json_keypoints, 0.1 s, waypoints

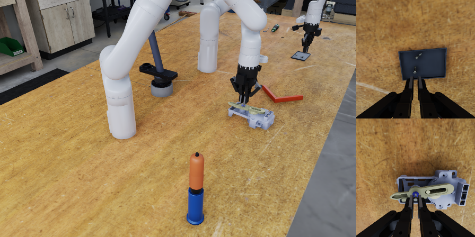R 390 11 85, -1 1 -100, 99 -11 -1, 8. L 448 737 59, 0 0 -100, 14 99 0, 8. Camera 752 -1003 692, -46 69 -56, 84 55 -1
{"right": {"points": [391.2, 10.2, 204.6, 376.3, 12.9, 84.8, 404.4, 9.9, 84.5]}, "left": {"points": [448.8, 736.8, 179.5, 450.5, 750.4, 59.5, 446.5, 722.7, 59.5]}}

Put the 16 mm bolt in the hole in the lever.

{"right": {"points": [393.4, 10.0, 205.1, 382.7, 12.3, 85.2, 402.6, 10.1, 85.0]}, "left": {"points": [448.5, 735.9, 180.3, 450.6, 750.3, 60.3, 446.4, 721.6, 60.3]}}
